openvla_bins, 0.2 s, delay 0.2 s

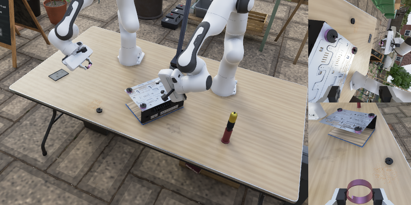R -404 -226 1716, 74 66 13, -46 64 -62, 36. L 35 -83 1523, -83 5 56, -41 -73 -54, 56. Camera 1215, 5 -73 -68

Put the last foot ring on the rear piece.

152 142 104 118 138 115 97 116 131 117 134 113 147 179
